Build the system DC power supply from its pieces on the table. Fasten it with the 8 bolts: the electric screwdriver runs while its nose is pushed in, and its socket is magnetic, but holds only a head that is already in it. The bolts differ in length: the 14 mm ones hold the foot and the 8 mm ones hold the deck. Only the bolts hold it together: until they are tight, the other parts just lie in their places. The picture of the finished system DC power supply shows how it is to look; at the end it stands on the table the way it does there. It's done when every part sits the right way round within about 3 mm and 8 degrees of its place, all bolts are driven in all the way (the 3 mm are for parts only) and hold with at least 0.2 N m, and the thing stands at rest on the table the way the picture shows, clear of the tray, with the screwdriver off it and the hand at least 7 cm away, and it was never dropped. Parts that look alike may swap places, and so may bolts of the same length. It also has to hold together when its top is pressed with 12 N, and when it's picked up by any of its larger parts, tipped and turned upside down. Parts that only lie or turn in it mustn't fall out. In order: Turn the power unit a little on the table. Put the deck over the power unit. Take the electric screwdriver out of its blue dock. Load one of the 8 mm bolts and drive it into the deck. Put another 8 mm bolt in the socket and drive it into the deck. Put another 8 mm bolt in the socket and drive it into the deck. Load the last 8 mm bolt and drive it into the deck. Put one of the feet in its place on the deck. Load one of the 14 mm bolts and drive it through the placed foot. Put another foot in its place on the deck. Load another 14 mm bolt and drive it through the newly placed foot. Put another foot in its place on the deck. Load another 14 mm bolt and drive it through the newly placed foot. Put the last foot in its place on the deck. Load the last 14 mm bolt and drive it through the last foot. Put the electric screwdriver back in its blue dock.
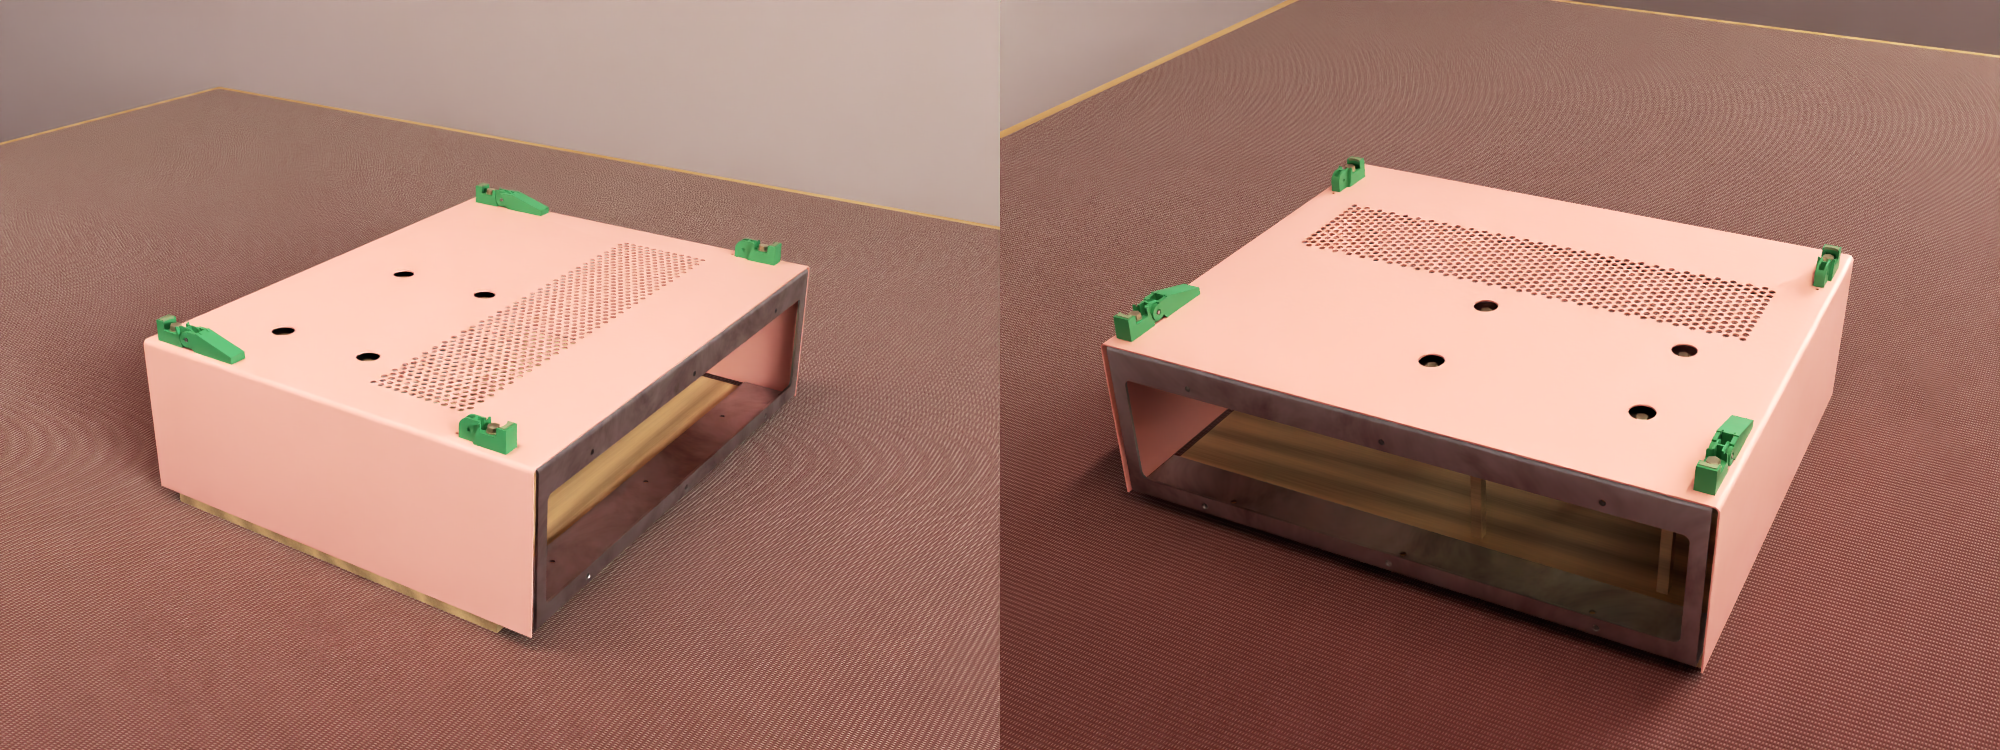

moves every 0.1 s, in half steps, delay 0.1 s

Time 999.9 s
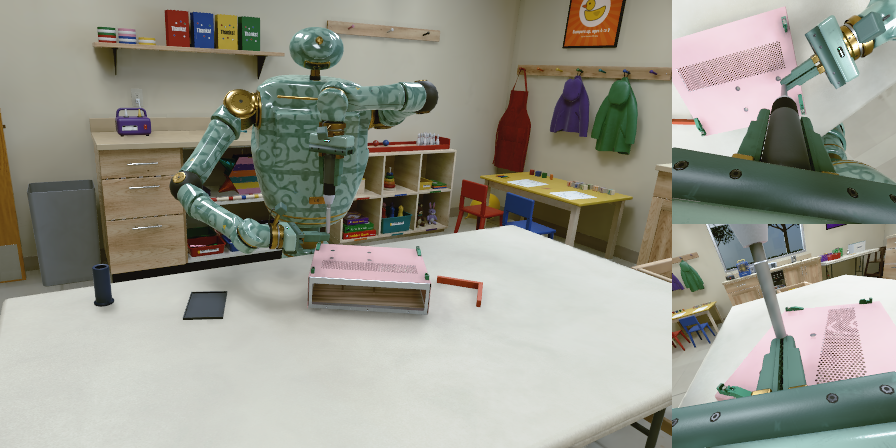C517 R497609571595505532532500405002e393585601 L498571573500600501412499548033e559515610

L498494501
hold
L501496502
hold
hold
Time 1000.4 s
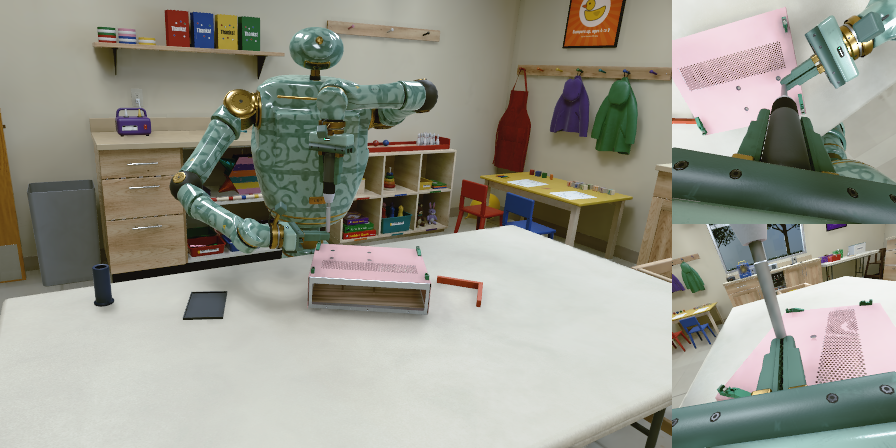C517 R497608571595505532532500405002e393585601 L498571573500600501412499548033e559515610

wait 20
R500498503500500500509
hold
R500498500
R500498500500500500509
hold
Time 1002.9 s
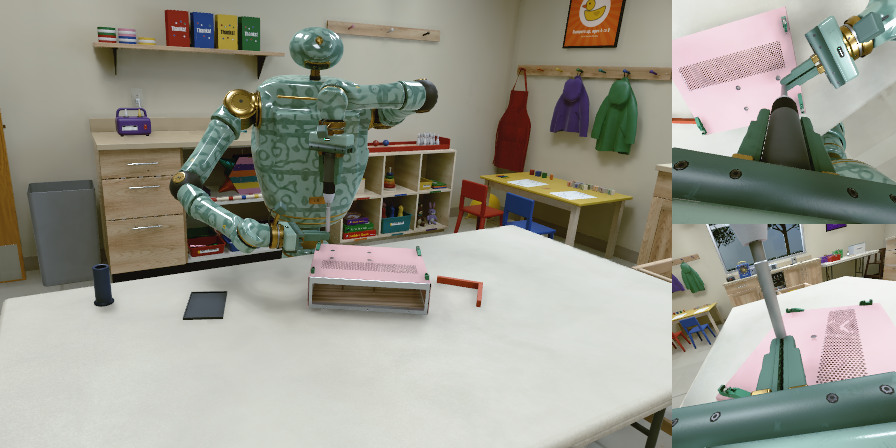C517 R497608571595505532532500405003e393585601 L498571573500600501412499548033e559515610

hold
R500498503500500500509
hold
hold
R500500500
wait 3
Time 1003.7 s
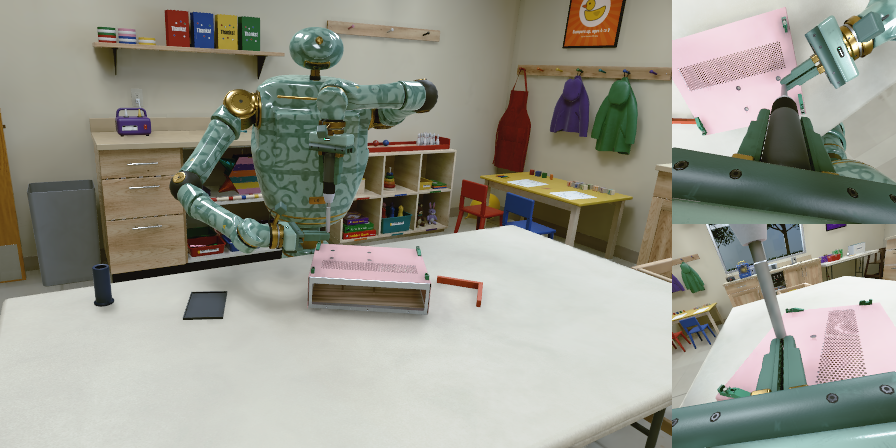C517 R497608571595505532532500405003e393585601 L498571573500600501412499548033e559515610

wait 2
L500494500
L500492500
L501488502
L501486502
L500486503
L500486503
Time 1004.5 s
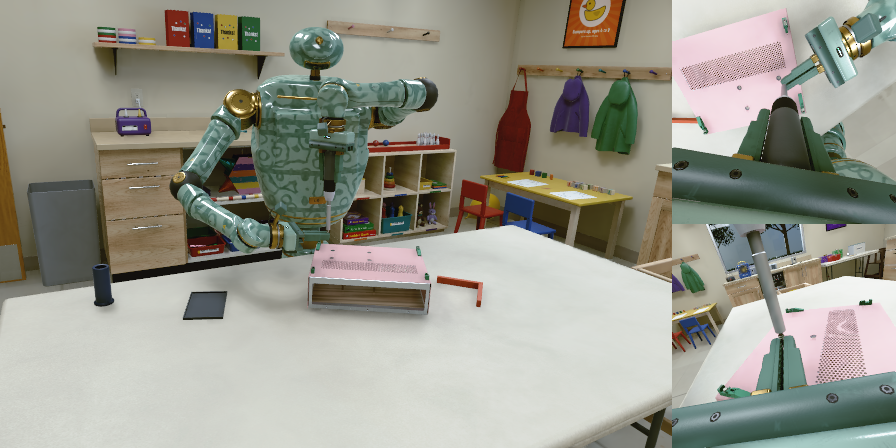C517 R497609571595505532532500405003e393585601 L498569573500600501412499548033e559513611

L500486503
L501486502
L500488500
L500490500
hold
